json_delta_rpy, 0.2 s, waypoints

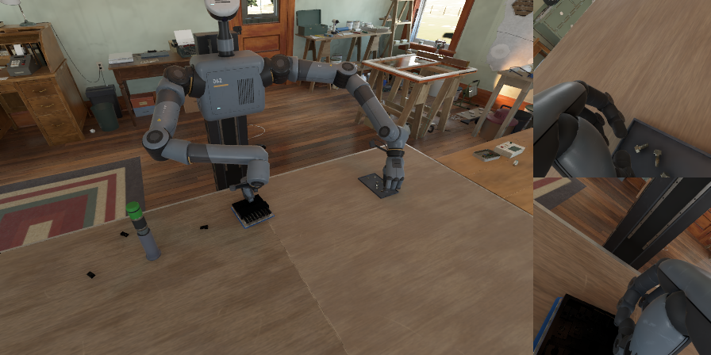R 428 -65 26, 0 0 -100, -100 9 0, 0, tips 17 43 105, 24 48 108, 6 44 66, -13 42 59. L 594 480 24, 0 -1 -100, -87 49 0, 5, tips 17 -31 108, 25 -61 109, 6 -44 75, -13 -40 67. Base. Camera 1181 -288 722, -74 30 -60, 38 92 -2

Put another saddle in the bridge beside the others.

{"right": {"position": {"x": -0.1, "y": 0.1, "z": -1.0}, "thumb": {"thumb_x": 1.0, "thumb_y": -4.5, "thumb_z": 1.5}, "index": {"index_x": 0.5, "index_y": 5.0, "index_z": 0.5}, "middle": {"middle_x": 0.0, "middle_y": 0.0, "middle_z": 4.5}, "ring": {"ring_x": 0.0, "ring_y": -1.0, "ring_z": 3.5}}, "left": {"position": {"x": 0.3, "y": 0.1, "z": -0.1}, "thumb": {"thumb_x": 0.1, "thumb_y": -0.1, "thumb_z": 0.0}, "index": {"index_x": -0.2, "index_y": 0.5, "index_z": 0.2}, "middle": {"middle_x": 0.0, "middle_y": 0.0, "middle_z": 0.1}, "ring": {"ring_x": -0.1, "ring_y": 0.0, "ring_z": 0.1}}, "base": {"forward": 0.1, "left": 0.0, "turn_left": 0.0}}
